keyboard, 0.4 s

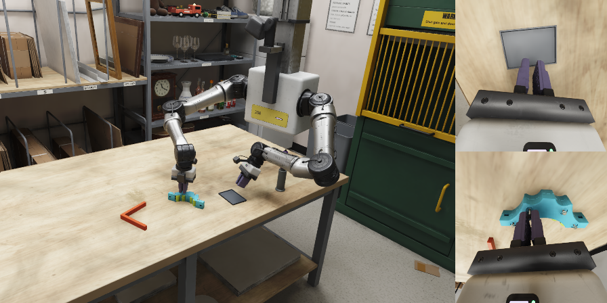R -139 777 1383, -1 100 2, 99 1 -17, 6. L 114 768 1447, -46 87 -17, -35 0 94, 11. Base. Camera 834, 3 39 92, 100 -7 0

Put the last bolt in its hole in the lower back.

R> f5 s1 x6
